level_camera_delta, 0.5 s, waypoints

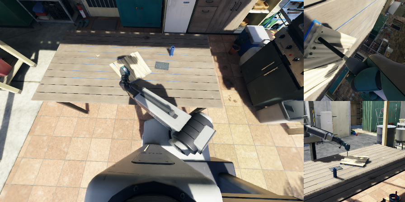R -201 742 600, 47 27 84, -88 15 45, 0, tips 35 64 103, 19 30 76, 6 28 74, -8 25 70, -21 27 68. Base. Camera 884, 0 93 37, 100 0 0

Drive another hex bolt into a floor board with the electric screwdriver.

R507514512488501506500t499503498i501501483m500502483r501503483l504501484 B500500500
